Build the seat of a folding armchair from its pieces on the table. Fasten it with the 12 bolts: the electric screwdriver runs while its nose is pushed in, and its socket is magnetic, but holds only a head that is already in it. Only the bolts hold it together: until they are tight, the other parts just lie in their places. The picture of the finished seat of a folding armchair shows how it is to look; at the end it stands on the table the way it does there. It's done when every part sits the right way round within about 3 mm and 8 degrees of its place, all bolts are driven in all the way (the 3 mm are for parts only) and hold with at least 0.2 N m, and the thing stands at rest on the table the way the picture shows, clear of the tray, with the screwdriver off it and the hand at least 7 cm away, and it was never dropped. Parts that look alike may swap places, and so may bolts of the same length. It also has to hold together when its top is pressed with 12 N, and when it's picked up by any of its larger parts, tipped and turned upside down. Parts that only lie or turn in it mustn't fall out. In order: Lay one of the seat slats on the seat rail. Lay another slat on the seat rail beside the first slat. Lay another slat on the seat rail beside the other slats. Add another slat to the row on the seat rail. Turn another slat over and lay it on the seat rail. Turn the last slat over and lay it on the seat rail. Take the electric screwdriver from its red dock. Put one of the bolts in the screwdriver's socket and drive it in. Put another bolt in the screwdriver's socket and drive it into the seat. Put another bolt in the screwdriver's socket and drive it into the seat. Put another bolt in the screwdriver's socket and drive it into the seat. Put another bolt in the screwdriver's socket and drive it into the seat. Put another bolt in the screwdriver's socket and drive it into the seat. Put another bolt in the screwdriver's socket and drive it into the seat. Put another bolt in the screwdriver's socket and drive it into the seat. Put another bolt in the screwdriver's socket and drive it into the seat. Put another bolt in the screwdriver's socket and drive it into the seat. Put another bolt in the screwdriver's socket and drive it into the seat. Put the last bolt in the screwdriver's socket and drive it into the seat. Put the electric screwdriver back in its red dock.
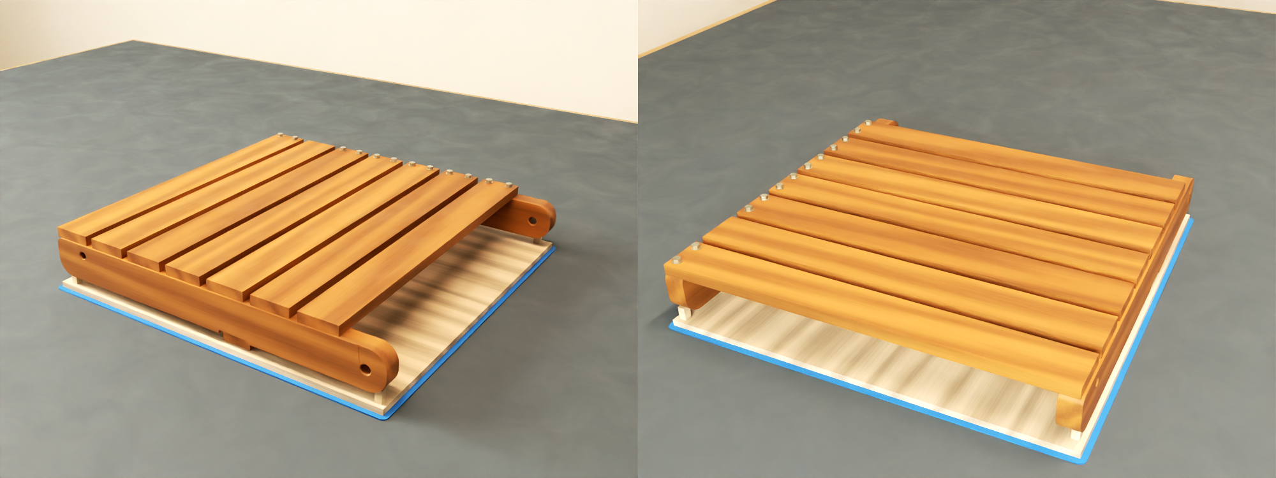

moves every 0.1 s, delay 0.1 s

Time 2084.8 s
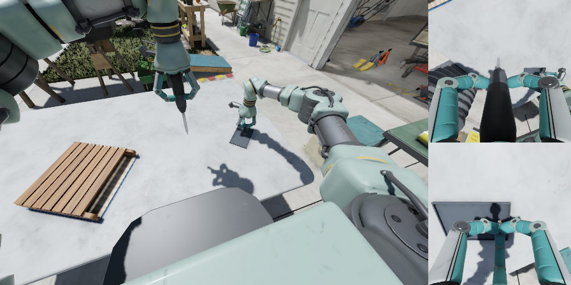C551 R542640397500600501581500558000t500493633i507504632m494504633e578565337 L475561346502600500492501600028t500521632i519485633m483490632e423514298 E482550

Rm505496496 Lt501483488
Lt501484488
Lt501484488
Lt501483488
Lt501483488
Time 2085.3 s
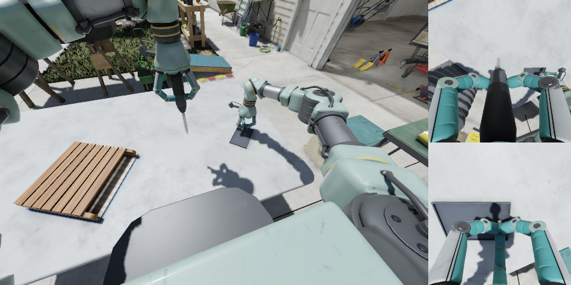C551 R542640397500600501581500558000t500493633i507504633m494504633e578565337 L475561346502600500492501600028t500521632i519485633m483490632e423514298 E482550

Lt501483488
Lt501483488
Lt501483488
Lt501484488
Lt501484488
Lt501483488
Lt501483488
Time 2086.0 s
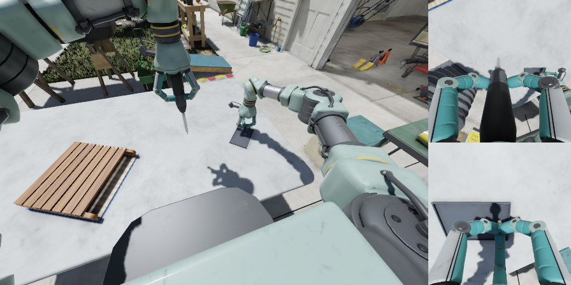C551 R542640397500600501581500558000t500493633i507504633m494504633e578565337 L475561346502600500492501600028t500521632i519485633m483490632e423514298 E482550

Lt501483488
Lt501483488
Lt501483488
Lt501483488
Lt501483488
Lt501483488 B499501498
Lt501483488 B495507488
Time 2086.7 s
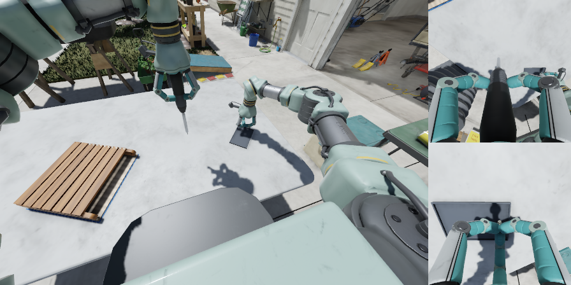C551 R542640397500600501581500558000t500493633i507504633m494504633e578565337 L475561346502600500492501600028t500521632i519485633m483490632e423514298 E482550

R500497498 Lt501483488 B490517473
Lt501484488 B484526457
Lt501484488 B479534445
Lt501483488 B476540436
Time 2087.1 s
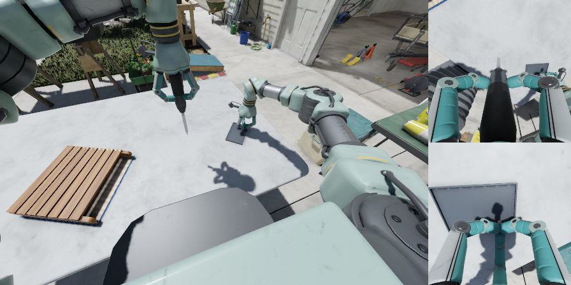C551 R542640396500600500581500558000t500493633i507504633m494504633e578564332 L474561346502600499492501600028t500521632i519485633m483490632e422514295 E482550

Lt501483488 B475543431
Lt501483488 B475543430
Lt501483488 B476540434
Lt501483488 B479536441
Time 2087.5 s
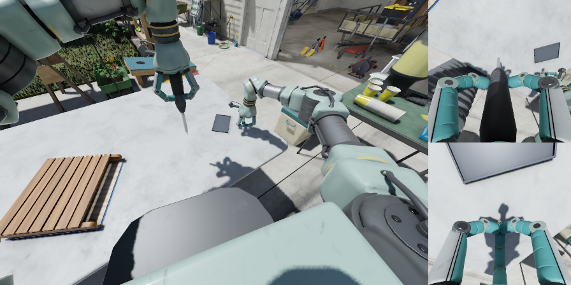C550 R542639397500600501581499558000t500493633i507504633m494504633e578564337 L474561346502600500492500600028t500521632i519485633m483490632e423514298 E482550

Ri493497495 Lt501483488 B482529452
L500498500t501483488 B487520466
Lt501483488 B493510482
Lt501483488 B496505490
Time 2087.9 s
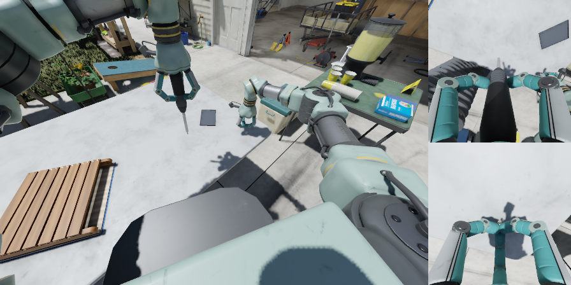C550 R543639398500600501581499558000t500493633i507504633m494504633e578565338 L475561347502600500492500600028t500521632i519485633m483490632e425514299 E482550

Lt501483488 B493508485
Lt501483488 B487515470
Lt501483488 B480523454
Lt501483488 B475529442
